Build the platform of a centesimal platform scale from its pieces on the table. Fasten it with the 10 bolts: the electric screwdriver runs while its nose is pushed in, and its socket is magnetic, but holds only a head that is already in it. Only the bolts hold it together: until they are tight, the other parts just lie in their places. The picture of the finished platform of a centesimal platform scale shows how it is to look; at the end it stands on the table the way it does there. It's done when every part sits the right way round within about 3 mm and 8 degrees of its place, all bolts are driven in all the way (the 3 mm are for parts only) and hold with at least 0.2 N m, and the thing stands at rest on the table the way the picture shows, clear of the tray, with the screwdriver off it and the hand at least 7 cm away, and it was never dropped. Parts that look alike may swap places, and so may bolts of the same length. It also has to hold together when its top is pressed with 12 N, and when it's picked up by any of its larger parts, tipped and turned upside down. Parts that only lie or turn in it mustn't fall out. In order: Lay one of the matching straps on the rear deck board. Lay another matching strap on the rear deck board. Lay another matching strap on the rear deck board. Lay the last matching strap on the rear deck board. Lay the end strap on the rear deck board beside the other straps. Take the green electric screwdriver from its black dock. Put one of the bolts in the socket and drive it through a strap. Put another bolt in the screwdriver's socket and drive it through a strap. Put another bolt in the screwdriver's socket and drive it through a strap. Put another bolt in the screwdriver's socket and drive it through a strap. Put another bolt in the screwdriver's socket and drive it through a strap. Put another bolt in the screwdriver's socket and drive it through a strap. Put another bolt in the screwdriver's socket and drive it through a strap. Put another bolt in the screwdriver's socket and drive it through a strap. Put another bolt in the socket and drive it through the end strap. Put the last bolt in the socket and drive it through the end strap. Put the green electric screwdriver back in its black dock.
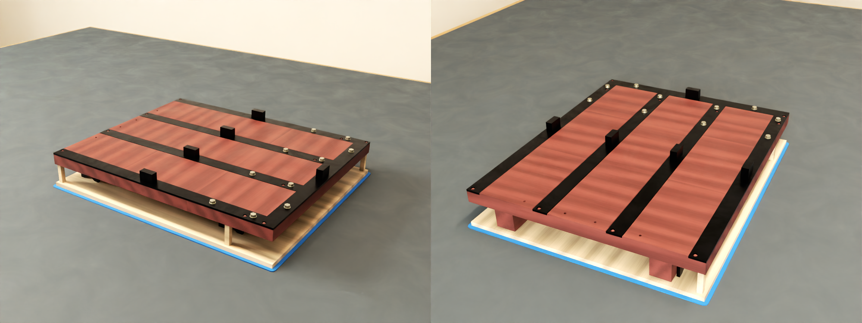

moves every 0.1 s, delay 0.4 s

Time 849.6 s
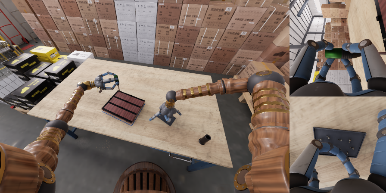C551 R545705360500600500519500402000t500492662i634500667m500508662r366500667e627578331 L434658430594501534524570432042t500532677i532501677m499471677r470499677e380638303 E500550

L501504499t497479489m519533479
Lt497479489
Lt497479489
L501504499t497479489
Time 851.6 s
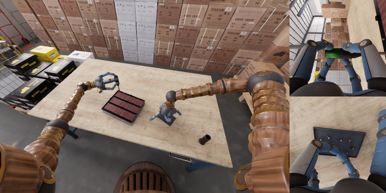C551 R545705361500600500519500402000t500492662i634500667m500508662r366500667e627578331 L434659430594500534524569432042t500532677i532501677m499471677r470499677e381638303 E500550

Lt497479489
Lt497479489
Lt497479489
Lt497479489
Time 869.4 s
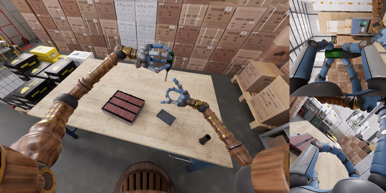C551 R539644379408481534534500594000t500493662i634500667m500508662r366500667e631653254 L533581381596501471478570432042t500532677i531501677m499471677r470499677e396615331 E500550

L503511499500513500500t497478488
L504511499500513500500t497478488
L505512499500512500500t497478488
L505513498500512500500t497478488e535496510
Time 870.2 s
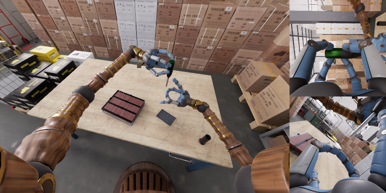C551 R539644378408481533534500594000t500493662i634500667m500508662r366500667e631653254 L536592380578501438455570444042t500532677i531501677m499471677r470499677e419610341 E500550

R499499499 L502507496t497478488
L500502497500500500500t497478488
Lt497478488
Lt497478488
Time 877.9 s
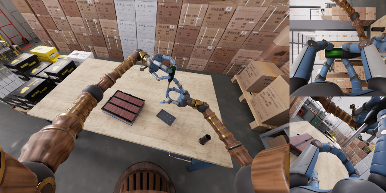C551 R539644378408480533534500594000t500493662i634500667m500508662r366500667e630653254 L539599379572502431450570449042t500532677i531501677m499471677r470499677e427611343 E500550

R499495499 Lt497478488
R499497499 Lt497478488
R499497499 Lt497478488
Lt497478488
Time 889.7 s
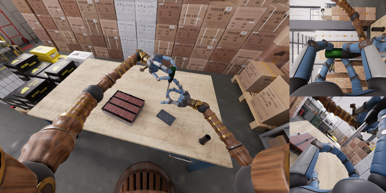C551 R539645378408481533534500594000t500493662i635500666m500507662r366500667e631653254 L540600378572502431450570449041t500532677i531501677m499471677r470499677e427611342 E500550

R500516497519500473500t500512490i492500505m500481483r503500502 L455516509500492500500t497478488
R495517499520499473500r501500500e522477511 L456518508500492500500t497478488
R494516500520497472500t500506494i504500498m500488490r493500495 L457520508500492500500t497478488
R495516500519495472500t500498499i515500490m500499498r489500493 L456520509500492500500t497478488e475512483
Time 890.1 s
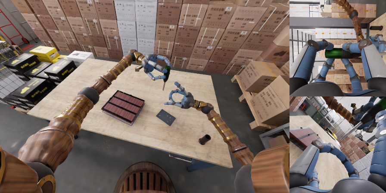C551 R545649376407488534535488593000t500495661i629500670m500506660r367500668e633651250 L530601381577502436453570446041t500532677i531501677m499471677r470499677e418615339 E500550

R495516499518493473500t500493502i520500486m500506502r482500486 L456519509500492500500t497478488
R494515499518491473500i518500486r487500490 L455520510500492500500t497478488
R493515499517489473500t500495502m500506503r490500492e519465531 L455521510500492500500t497478488e481509484
R493516499516487473500t500497501i505500496m500504501r495500496 L456521510500492500500t497478488
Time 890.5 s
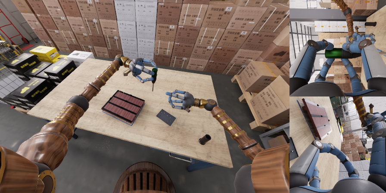C551 R545658376407517533520448583000t500495661i623500674m500506661r373500673e644641253 L511609386585501447461570440041t500532677i531501677m499471677r470499677e404622331 E500550

R493516499515486474500 L456520510500492500500t497478488e483506486
R493516500515484474500t500498500m500502500 L456519510500492500500t497478488
R493516500514482474500t500499500e502462545 L456519510500492500500t497478488
R493517500512481475500t500499500m500502500 L456520509500492500500t497478488
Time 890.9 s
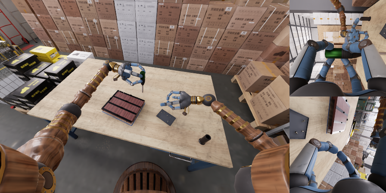C551 R543666376416545530483425564004t500488663i644500659m500511662r356500660e652628263 L492619391591501458469570435041t500532677i531501677m499471677r470499677e394628322 E500550

R494517500510480476500m500501500 L456519508501492500500t497478488
R494517500509478476500t500499500m500502500e487467551 L457519508500491501500t497478488e487502490
R493516499508477476500m500501500 L458519509500491501500t497478488
R493516499506476477500t500499500m500501500 L458519510500492500500t497478488
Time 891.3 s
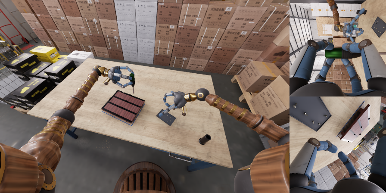C551 R540675376432569524441428536009t500486663i646500657m500514663r354500658e655612280 L473628397595501470478570431041t500532677i531501677m499471677r470499677e386632314 E500550

R494516500504475478500t500499500m500501500 L459520509500492500500t497478488e493497498
R494517500503474479500 L462521508500492500500t497478488
R494517500501474479500e460476549 L472523505500492500500t497478488
R496517499500475480500 L484524502500494501500t497478488
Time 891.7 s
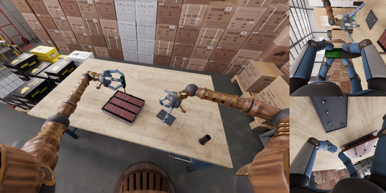C551 R539685376456589515410456497012t500485663i646500658m500516663r354500658e648595305 L451639402599501485489570429041t500532677i531501677m499471677r470499677e381634307 E500550

R497514499498477484500 L494519500500496501500t497478488
R498512499497481487500 L500512499500497500500t497478488
R500509499498487490500 Lt497478488
R500505499499492494500 L502500498t497478488
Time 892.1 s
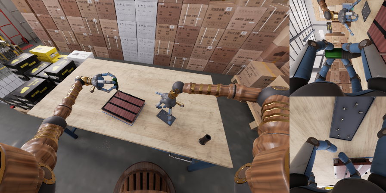C551 R537692376479597507409483463013t500484663i646500658m500516663r354500658e637587321 L438648406600500496497570428041t500532677i531501677m499471677r470499677e379634305 E500550

Lt497478488
R501500498500499499500 Lt497478488
R501500499e496499503 Lt497478488
Lt497478488
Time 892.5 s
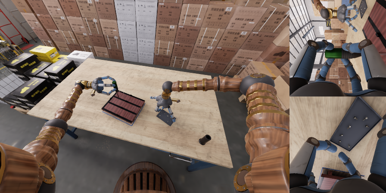C551 R537698376498600501422499437013t500484663i646500658m500516663r354500658e623583332 L436655406600500500500569428041t500532677i531501677m499471677r470499677e380637303 E500550

Lt497478488
Lt497478488
Lt497478488
L501498499t497478488
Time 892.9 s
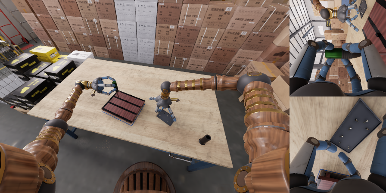C551 R537699376501600500424500435013t500484663i646500658m500516663r354500658e621581334 L436654406600501500500569428041t500532677i531501677m499471677r470499677e380637303 E500550

Lt497478488
Lt497478488
Lt497478488
Lt497478488
Lt497478488
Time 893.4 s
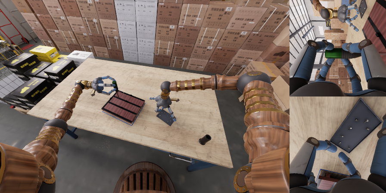C551 R537699376500600500424500435013t500484663i646500658m500516663r354500658e621581334 L436654406600501500500569428041t500532677i531501677m499471677r470499677e380637303 E500550

Lt497478488
Lt497478488
Lt497478488
Lt497478488
Lt497478488
Lt497478488
Lt497478488
Lt497478488
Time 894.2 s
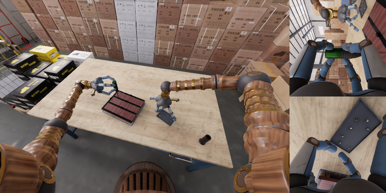C551 R537699376500600500424500435013t500484663i646500658m500516663r354500658e621581334 L436654406600501500500569428041t500532677i531501677m499471677r470499677e380637303 E500550

Lt497478488
Lt497478488
Lt497478488
Lt497478488
Lt497478488
Lt497478488
Lt497478488
Lt497478488
Lt497478488
Lt497478488
Lt497478488
Lt497478488
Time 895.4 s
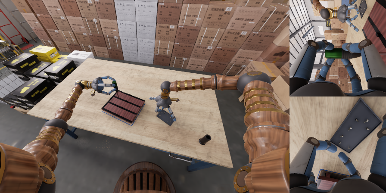C551 R537699376500600500424500435013t500484663i646500658m500516663r354500658e621581334 L436654406600501500500569428041t500532677i531501677m499471677r470499677e380637303 E500550

Lt497478488
Lt497478488
Lt497478488
Lt497478488
Lt497478488
Lt497478488
Lt497478488
Lt497478488
Lt497478488
Lt497478488
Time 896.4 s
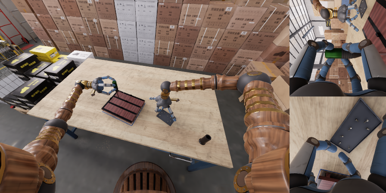C551 R537699376500600500424500435013t500484663i646500658m500516663r354500658e621581334 L436654406600501500500569428041t500532677i531501677m499471677r470499677e380637303 E500550

Lt497478488
Lt497478488
Lt497478488
Lt497478488
Lt497478488
Lt497478488
R502503497500495500500 Lt497478488
R503509495500488500500 Lt497478488
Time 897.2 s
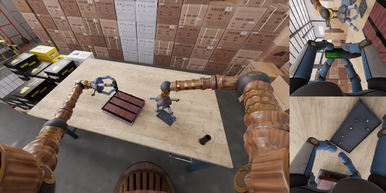C551 R537699376500600500424500435013t500484663i646500658m500516663r354500658e621581334 L436654406600501500500569428041t500532677i531501677m499471677r470499677e380637303 E500550

R505513494500484500500 Lt497478488
R505515495500482500500 Lt497478488
R504514496500486501500e497505501 Lt497478488
R502512497500492501500 Lt497478488
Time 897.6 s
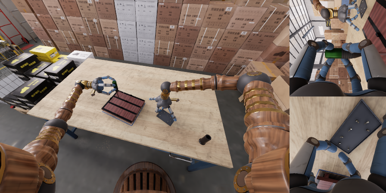C551 R537700375501600500428500431013t500484663i646500658m500516663r354500658e621582334 L436654406600501500500569428041t500532677i531501677m499471677r470499677e380637303 E500550

R501507498 Lt497478488
R500503498501499500500 Lt497478488
R501500499 Lt497478488
Rt500501500m500499500 Lt497478488
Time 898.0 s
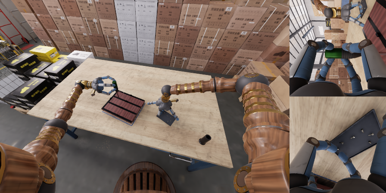C551 R539707374500600500446500416013t500484663i646500658m500516663r354500658e621584334 L436654406600501500500569428041t500532677i531501677m499471677r470499677e380637303 E500550

Rt500505500m500495500 Lt497478488
Lt497478488
Rt500505500m500495500 Lt497478488
Rt500505500m500495500 Lt497478488
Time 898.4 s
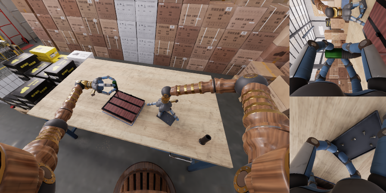C551 R539708373500600500447500415013t500484663i646500658m500516663r354500658e620585334 L436654406600501500500569428041t500532677i531501677m499471677r470499677e380637303 E500550

Rt500505500m500495500 Lt497478488
Rt500501499m500499499 Lt497478488
Rt500501498i498500502m500497497r502500502 Lt497478488
Ri496500503r504500503 Lt497478488
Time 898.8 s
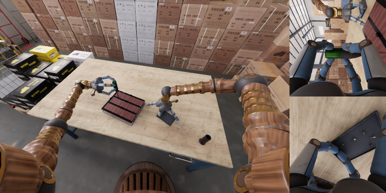C551 R539708373500600500447500415003t500489663i646500658m500511663r354500658e620585334 L436654406600501500500569428041t500532677i531501677m499471677r470499677e380637303 E500550

Rt500503498i495500504m500496497r505500504 Lt497478488
Ri496500503m500496498r504500504 Lt497478488
Ri494500505r507500505 Lt497478488
Ri494500505 Lt497478488
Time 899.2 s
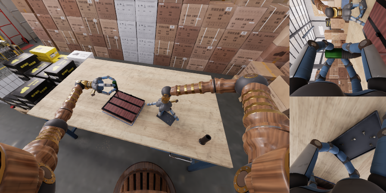C551 R539708373500600500447500415000t500491663i645500658m500510663r355500658e620585334 L436654406600501500500569428041t500532677i531501677m499471677r470499677e380637303 E500550

R500498499i495500504 Lt497478488
R500496499i498500501r502500501 Lt497478488
R500493499r501500501 Lt497478488
R500492499i499500501m500496497 Lt497478488
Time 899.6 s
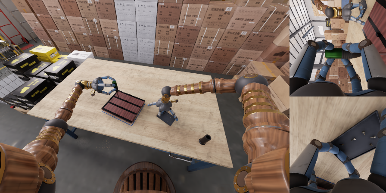C551 R539708373500600500447500415000t500491663i639500664m500510664r362500664e620585334 L436654406600501500500569428041t500532677i531501677m499471677r470499677e380637303 E500550

R501492499i499500501 Lt497478488
R501491499 Lt497478488
R500493499i499500500 Lt497478488
Lt497478488
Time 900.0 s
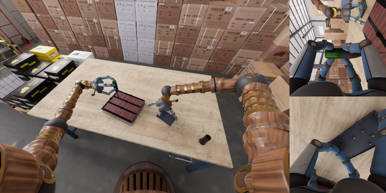C551 R539706373500600500447500415000t500491663i635500666m500510664r365500666e621584334 L436654406600501500500569428041t500532677i531501677m499471677r470499677e380637303 E500550

Lt497478488
Lt497478488
Rt500502499 Lt497478488
Lt497478488
